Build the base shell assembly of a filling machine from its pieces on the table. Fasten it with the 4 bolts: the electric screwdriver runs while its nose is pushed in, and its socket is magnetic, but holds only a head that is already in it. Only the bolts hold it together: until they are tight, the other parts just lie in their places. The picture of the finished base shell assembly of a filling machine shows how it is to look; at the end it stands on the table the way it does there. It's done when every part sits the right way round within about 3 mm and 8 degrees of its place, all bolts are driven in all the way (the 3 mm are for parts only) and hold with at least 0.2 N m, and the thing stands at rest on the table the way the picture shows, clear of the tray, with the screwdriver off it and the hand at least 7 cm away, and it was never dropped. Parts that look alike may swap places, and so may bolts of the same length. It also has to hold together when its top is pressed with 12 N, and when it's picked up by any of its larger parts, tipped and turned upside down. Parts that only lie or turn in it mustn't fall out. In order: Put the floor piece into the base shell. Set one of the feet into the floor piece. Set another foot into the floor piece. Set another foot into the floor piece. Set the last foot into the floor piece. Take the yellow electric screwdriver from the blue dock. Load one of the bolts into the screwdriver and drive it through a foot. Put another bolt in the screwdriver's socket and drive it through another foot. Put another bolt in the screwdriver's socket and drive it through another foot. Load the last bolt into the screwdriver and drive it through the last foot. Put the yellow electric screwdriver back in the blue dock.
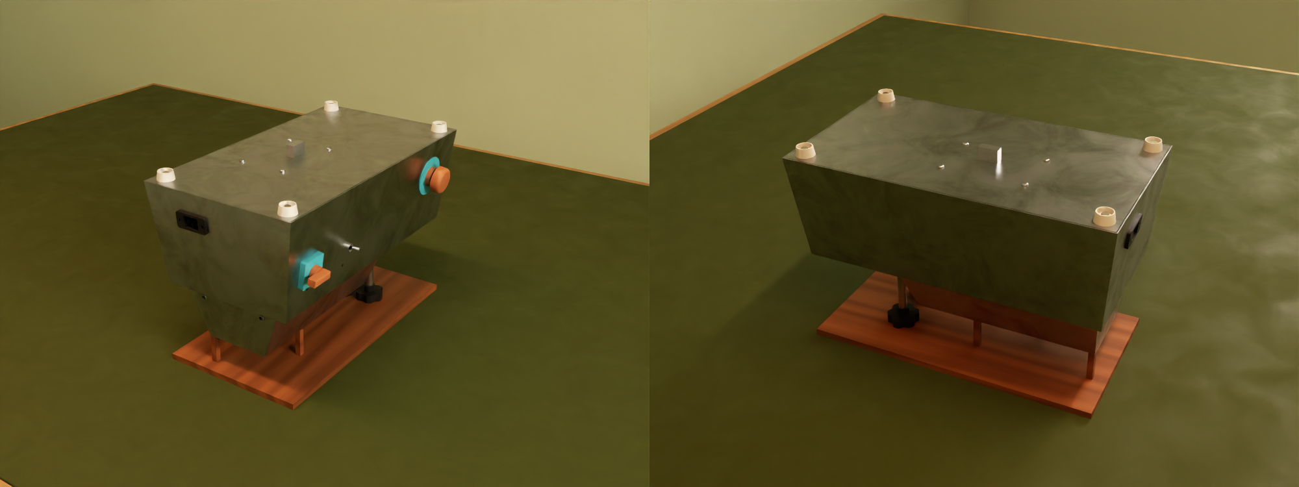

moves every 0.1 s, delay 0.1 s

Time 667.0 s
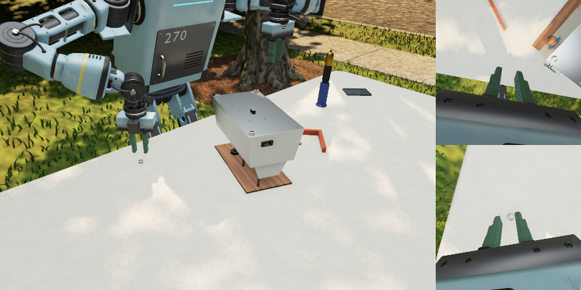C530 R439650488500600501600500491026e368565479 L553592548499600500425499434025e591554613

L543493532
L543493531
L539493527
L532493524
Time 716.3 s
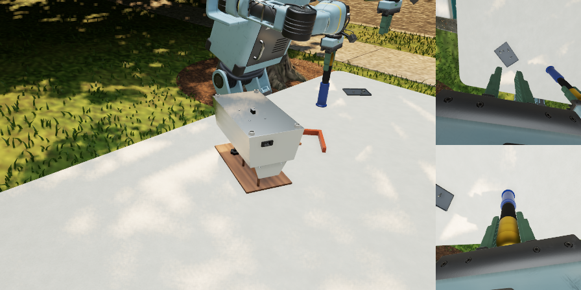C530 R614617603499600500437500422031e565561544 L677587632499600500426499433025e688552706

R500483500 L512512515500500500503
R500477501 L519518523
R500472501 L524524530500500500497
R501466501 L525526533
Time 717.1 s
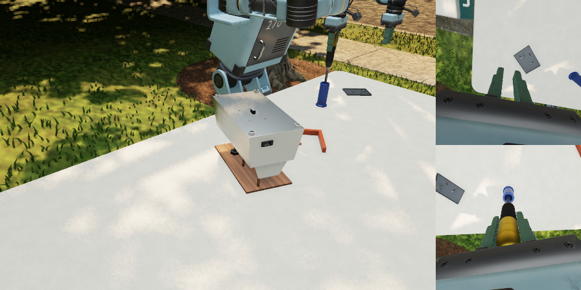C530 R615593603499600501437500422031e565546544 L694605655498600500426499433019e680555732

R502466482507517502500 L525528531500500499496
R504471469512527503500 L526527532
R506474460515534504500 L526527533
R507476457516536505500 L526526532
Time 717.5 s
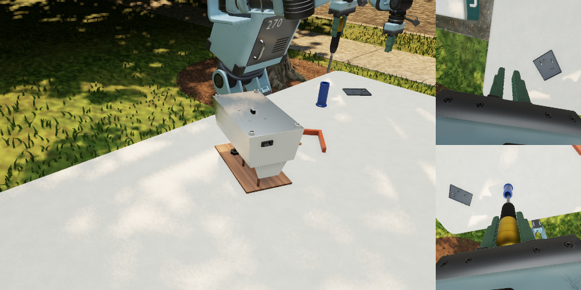C530 R616579593498599516416507447031e556544538 L706618669499600500426499433015e675554740

R508475458516536505500 L526525532500500500497
R509475459515535505500e475497488 L526526533
R508476462514533504500 L524525530
R506479468512528503500 L521522525
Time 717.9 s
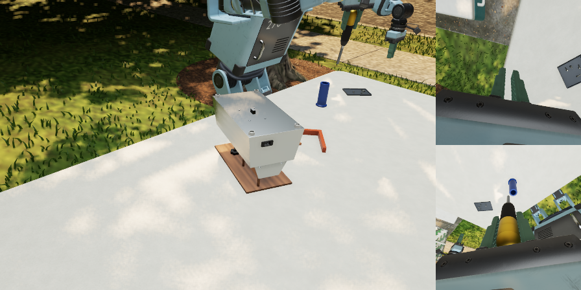C530 R620568574505592538400506500031e546543532 L718629683499600499426499433012e673553742

R503484475510522503500 L517518521
R502488482507515502500 L512512514
R502492489504509501500 L507507509500500499503
R501496495502504500500 L503504504
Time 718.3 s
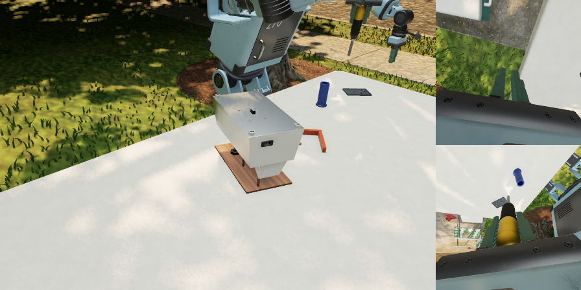C530 R621562564515587547405500530031e542543531 L724636691499600499426499433013e673554742

L501501501500500500497
R500500501 L500500500
hold
hold
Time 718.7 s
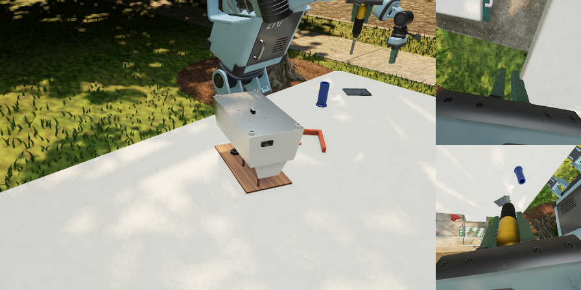C530 R621561564516586548405500532031e541543530 L725636692499600499426499433012e673554742

hold
hold
L500500500500500500503
hold
L500500500500500500497
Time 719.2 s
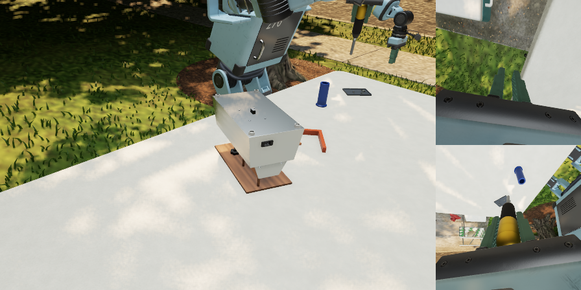C530 R621561564516586548405500532031e541543530 L725636692499600499426499433015e673554742

hold
L500500500500500500497
hold
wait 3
L499500500500500500503
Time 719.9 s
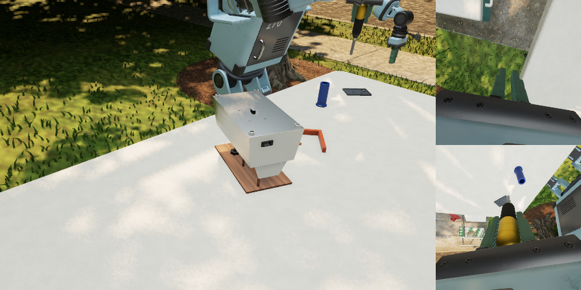C530 R621561564516586548405500532031e541543530 L725636692499600499426499433011e673554742

hold
L500500500500500500497
hold
hold
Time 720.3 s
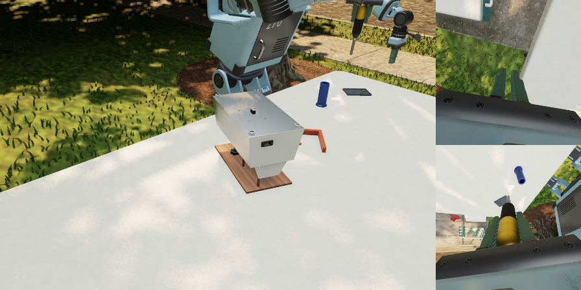C530 R621561564516586548405500532031e541543530 L725636691499600499426499433011e673554742

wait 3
L500500500500500500503
hold
L500500500500500500497 B500498500
B500495500
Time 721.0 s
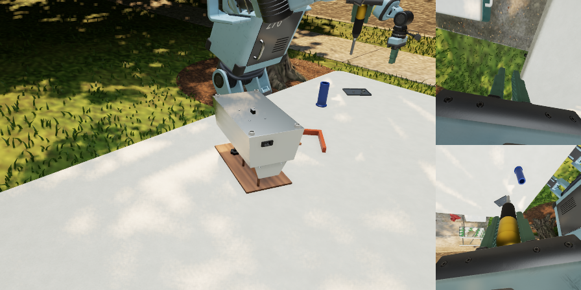C530 R621561564516587548405500532031e541543530 L725637691499600499426499433011e673554742

B500491500
B500487500
B500484500
B500480500
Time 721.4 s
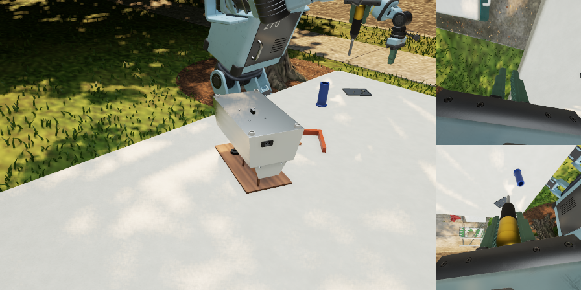C530 R617561560516587548405500532031e537543527 L721637688499600499426499433011e669554738

L500499500500500500503 B500477500
B500473500
L499499500500500500496 B501470500
B501468500
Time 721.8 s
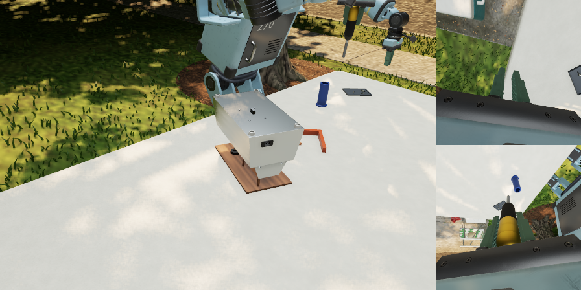C530 R609561552516587548405500532031e529543519 L712636680499600499426499433013e661554730

B500467500
B500465500
B500464500
L500500500 B500463500
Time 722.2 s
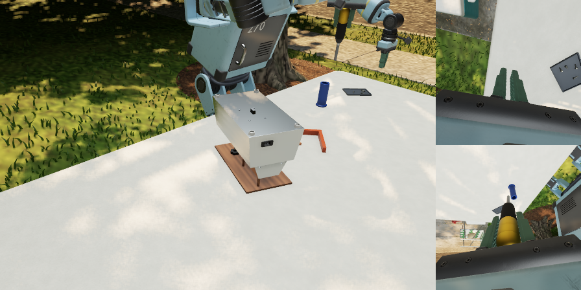C530 R597561542516587548405500532031e518543509 L701636670499600499426499433009e649554720

B500463500
B501462500
B501463500
B500464500
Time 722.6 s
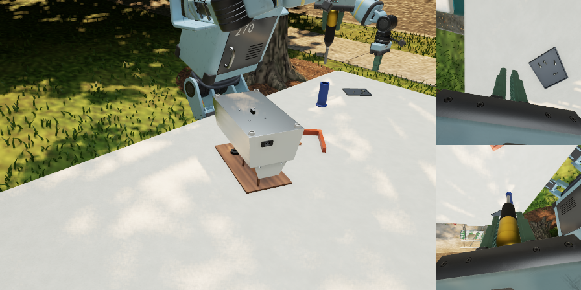C530 R585561531516586548405500532031e505543497 L689636658499600499426499433009e637554709

B500465500
B500466500
B500468500
B500471500
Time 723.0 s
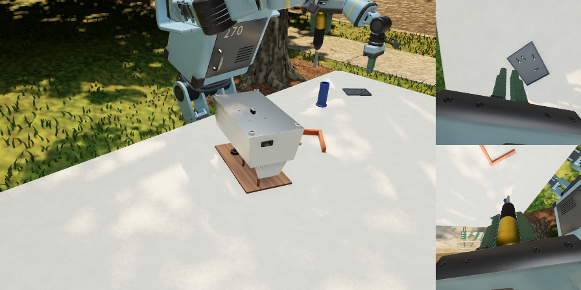C530 R574561520516586548405500532031e494543487 L677636648499600499426499433009e626554699

B501474500
B501477500
B500480500
B500484500
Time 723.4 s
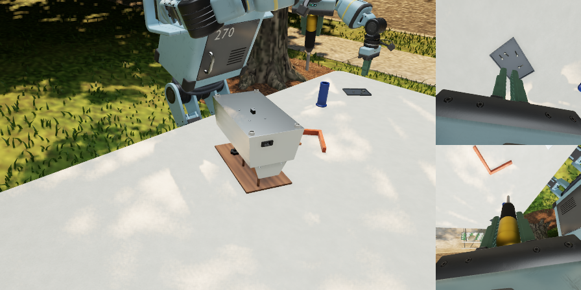C530 R566561513516586548405500532031e487543480 L670636641499600499426499433009e618554691

B500488500
B500491500
hold
hold
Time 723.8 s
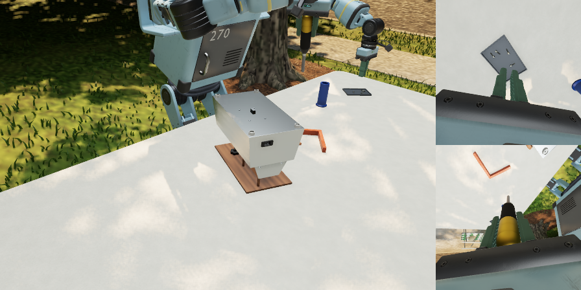C530 R563561510516586548405500532031e484543477 L667636638499600499426499433009e615554689

hold
hold
hold
hold
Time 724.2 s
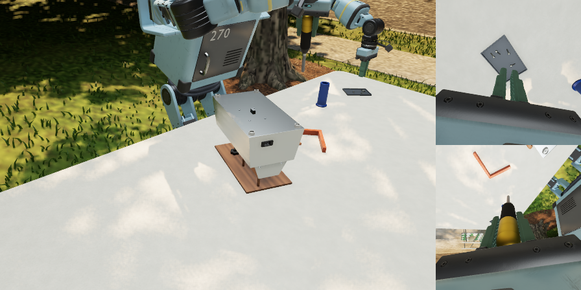C530 R564561511516586548405500532031e484543477 L667636639499600499426499433009e616554689

hold
hold
hold
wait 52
L499501500500503500500
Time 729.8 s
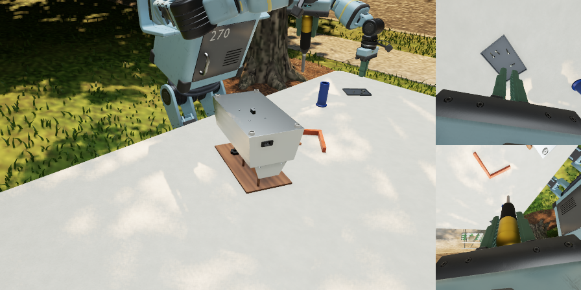C530 R564561511516586548405500532031e484543477 L667636638499600499426499433009e616554689

L497503499499510500500
L494505498499518500500
L491508497499528499500
L490510497498535499500
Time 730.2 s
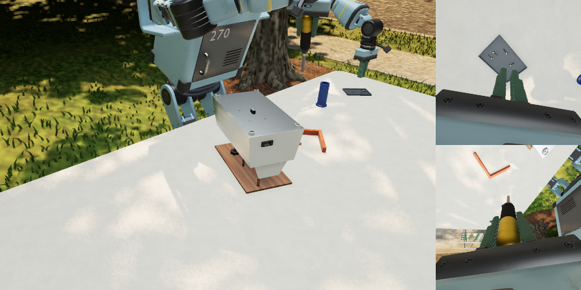C530 R564561511516586548405500532031e484543477 L665638638499600498414498450009e615554689

L490511498497538500500
L493512498498536500500
L497516499498530499500
L499518499498521499500
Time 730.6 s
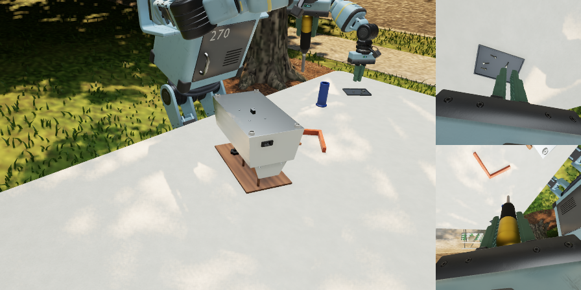C530 R564561511516586548405500532031e484543477 L662643637498600495400499502009e615555689

L500517499499510499500
L500512499500503500500
L500506500
hold
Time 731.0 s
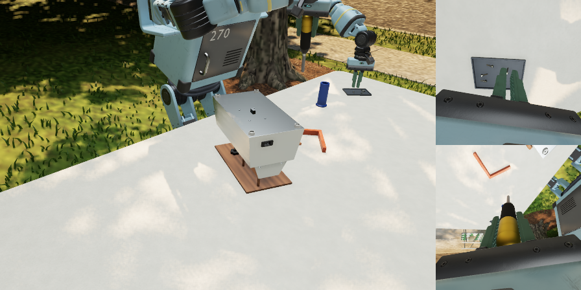C530 R564561511516586548405500532031e484543477 L662650637498600494401499516009e616557688

hold
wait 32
L500501500
L500504501
L499505501
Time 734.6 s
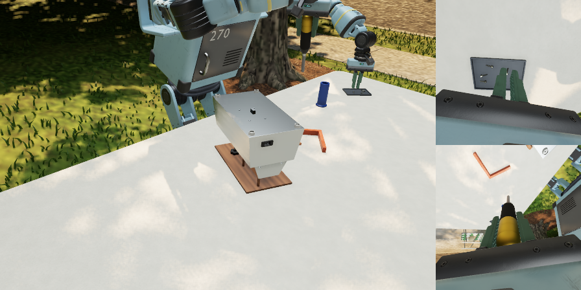C530 R564561511516586548405500532031e484543477 L662650636498600494401499516009e616557688

L499505501
L500505501
L500505501
L500505501500501499500
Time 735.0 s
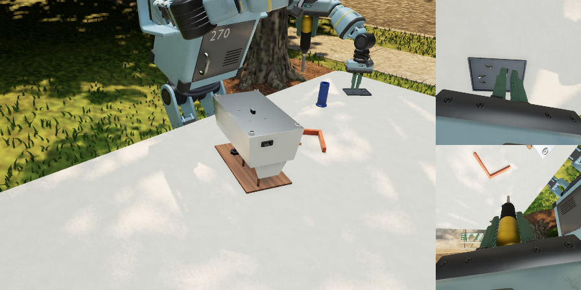C530 R564561511516586548405500532031e484543477 L661653637498600494401499516009e616558687

L500505502
L500504501500500500500
L500504499
L500504498
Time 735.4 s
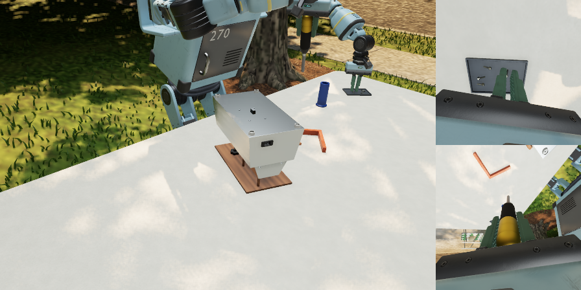C530 R564561511516586548405500532031e484543477 L661655637499600494401500516009e617559687

L500503498
L500502499
L500502499
L500502499
